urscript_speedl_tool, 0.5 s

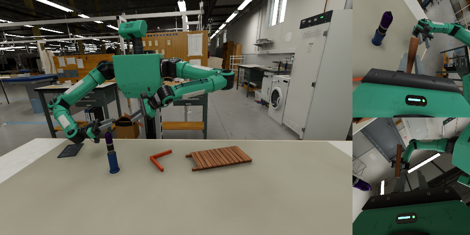R -367 322 871, 94 -32 10, -18 -24 96, 32. L -228 283 817, -83 55 7, -27 -52 81, 19. Base. Camera 515, -1 33 94, 100 4 0

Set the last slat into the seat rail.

speedl(in_tool([-0.056, 0.045, -0.109, -0.67, 0.77, -0.82]), a=5) # right
rq_move(178) # right
speedl(in_tool([-0.110, -0.150, -0.112, 0.52, -0.33, -0.64]), a=5) # left
rq_move(255) # left
set_base([0.000, 0.000, 0.000])
